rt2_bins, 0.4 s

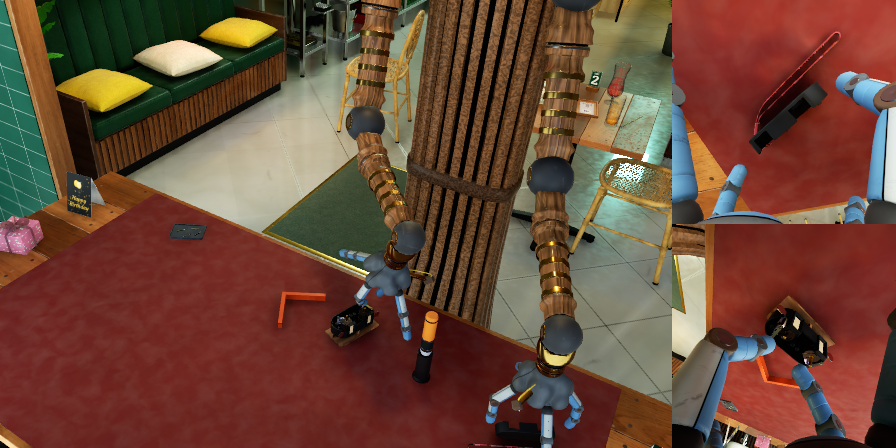R 495 -10 135, -13 -34 -93, 94 -34 0, 37, tips 0 -28 179, 146 0 158, 0 28 178, -146 0 158. L 615 478 84, 0 0 -100, 47 -88 0, 162, tips 0 91 179, 146 0 157, 0 -90 179, -146 0 158. Base. Camera 1633 504 1267, -71 -40 -58, -51 86 4

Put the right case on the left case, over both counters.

0 128 128 128 128 128 128 207 128 128 128 128 128 128 128 128 128 128 128 128 128 129 114 128 128 128 43 128 128 128 128 128 128 128 128 128 128 128 128 128 128 128
